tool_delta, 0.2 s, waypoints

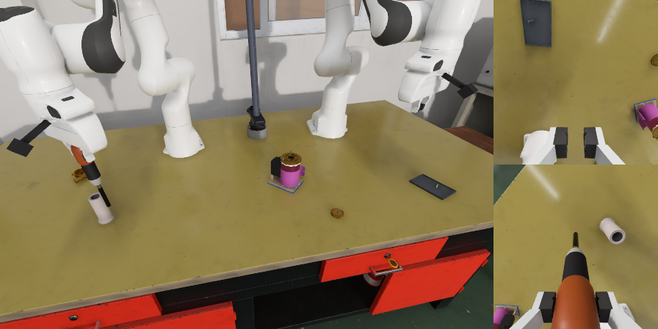R -397 280 480, 0 100 1, -87 0 50, 35. L 484 271 667, 1 100 -1, -84 0 -54, 14. Camera 563, -2 56 83, 100 4 0

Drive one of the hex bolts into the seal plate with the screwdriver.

R505447515500501499465 L500500500500499500500
